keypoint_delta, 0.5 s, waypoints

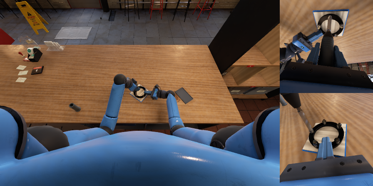R 53 809 434, -83 44 33, 36 -1 93, 0. L -26 681 415, 40 86 31, -61 -1 79, 38. Base. Head 0 62. Camera 846, 0 88 47, 100 0 0

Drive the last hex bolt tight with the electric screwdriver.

R499504500501502499501502499 L502488500505501490491500511 B500500500 E500500
